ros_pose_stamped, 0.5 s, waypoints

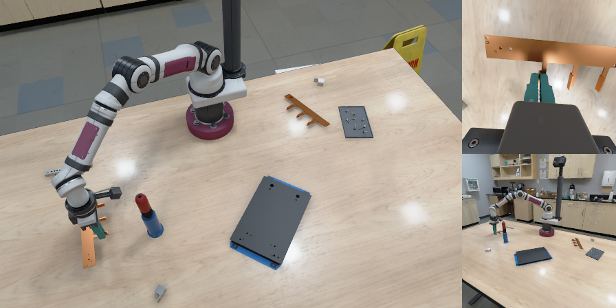R 355 -402 62, 6 -3 -100, -100 -4 -6, 2. Camera 839 -153 972, -57 15 -81, 29 96 -2
pose: {position: {x: 0.3545, y: -0.4022, z: 0.0620}, orientation: {x: -0.720, y: 0.693, z: -0.032, w: 0.012}}
gripper: {position: 0.0021}

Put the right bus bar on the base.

pose: {position: {x: 0.3904, y: -0.3749, z: 0.1158}, orientation: {x: -0.777, y: 0.626, z: -0.068, w: 0.005}}
gripper: {position: 0.0000}
